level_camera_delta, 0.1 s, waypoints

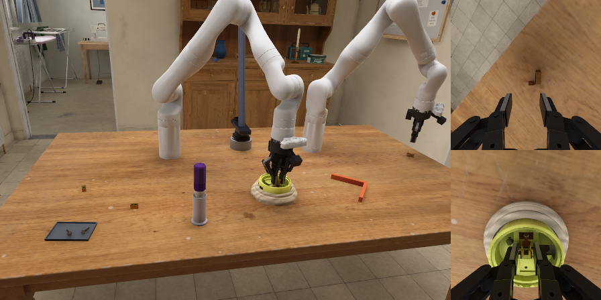R 202 506 971, 2 100 0, -90 2 -43, 22. L 879 474 1372, 14 97 22, -52 26 -81, 40. Camera 578, 2 39 92, 100 -4 0

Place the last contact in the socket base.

R500457499500501500500 L500499500500501500500
